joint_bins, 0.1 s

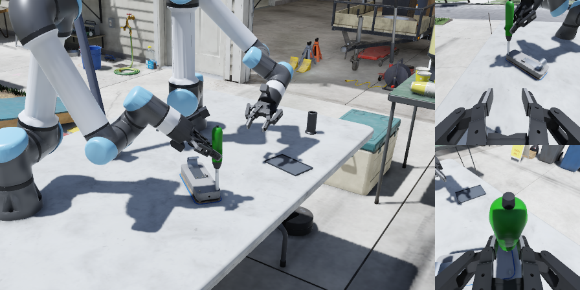R joints 20 15 135 199 71 -16, 497 -37 163, 57 55 -62, 70 -71 1, 31. L joints -29 -1 134 99 35 50, 472 270 151, 12 -87 -47, -99 -13 0, 50. Camera 1243 -1134 758, -51 76 -40, 83 56 2

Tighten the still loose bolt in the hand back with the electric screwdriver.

128 127 128 127 128 128 65 128 128 128 128 128 128 151
